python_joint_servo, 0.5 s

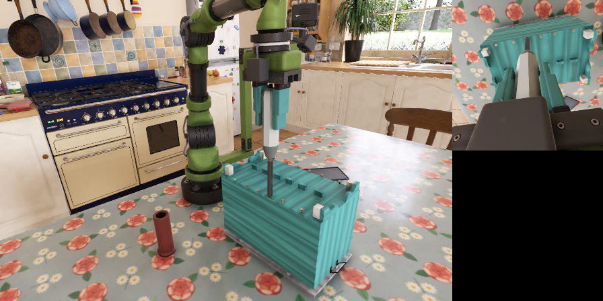R joints 26 7 19 79 -40 115 39, 368 -60 352, 1 0 -100, -100 -9 -1, 32. Camera 718 -415 500, -75 53 -39, 59 80 -5
arm.servo_j([0.449, 0.128, 0.329, 1.379, -0.705, 2.005, 0.687])
arm.gripper.move(0.032)

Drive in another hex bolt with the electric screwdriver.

arm.servo_j([0.450, 0.127, 0.329, 1.397, -0.694, 1.985, 0.697])
arm.gripper.move(0.000)
